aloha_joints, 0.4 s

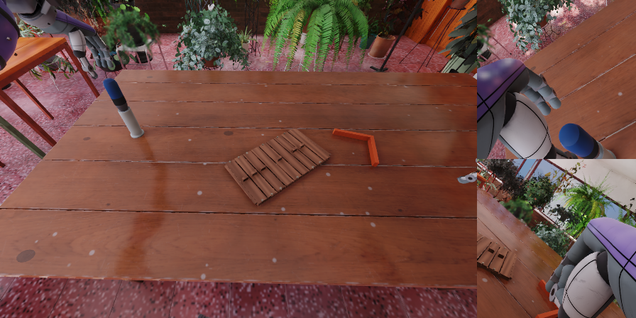R joints 30 55 19 100 109 -61 -52, 502 -342 178, 39 38 -84, 59 60 54, 0, tips 21 44 81, 18 47 124, 6 44 74, -10 40 66. L joints 95 65 -32 66 65 -82 6, 571 542 245, -3 -7 -100, -97 -26 5, 58, tips 15 -10 124, 21 -83 125, 4 -83 125, -12 -84 122. Torso joints 367. Base. Head 17 50. Camera 178 23 482, 61 19 -77, 29 -96 0
[1.662, 1.141, -0.555, 1.157, 1.133, -1.430, 0.099, 0.61, 0.015, -0.010, 0.124, 0.021, -0.083, 0.125, 0.004, -0.083, 0.125, -0.012, -0.084, 0.122, 0.518, 0.968, 0.334, 1.751, 1.895, -1.070, -0.903, 0.00, 0.021, 0.044, 0.081, 0.018, 0.047, 0.124, 0.006, 0.044, 0.074, -0.010, 0.040, 0.066, 0.367, 0.000, 0.000, 0.000, 0.298, 0.874]

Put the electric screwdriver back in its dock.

done
